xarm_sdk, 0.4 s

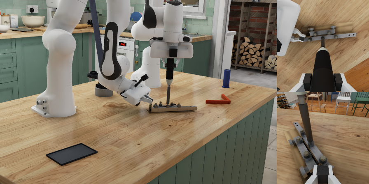R 359 -65 818, 91 25 -33, 27 -96 -1, 0. L 431 -14 996, -1 0 -100, 72 70 0, 34. Camera 1260 -1361 1295, -58 77 -27, 79 61 3
right.set_servo_cartesian([359.5, -64.8, 818.0, -179.0, -70.5, 14.5])
right.set_gripper_position(0)
left.set_servo_cartesian([430.7, -14.3, 995.6, -179.9, -0.4, 134.3])
left.set_gripper_position(356)

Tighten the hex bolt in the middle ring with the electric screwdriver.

right.set_servo_cartesian([359.1, -65.5, 815.2, -179.3, -70.2, 14.8])
left.set_servo_cartesian([430.7, -14.3, 991.9, -179.9, -0.2, 134.3])
left.set_gripper_position(5)
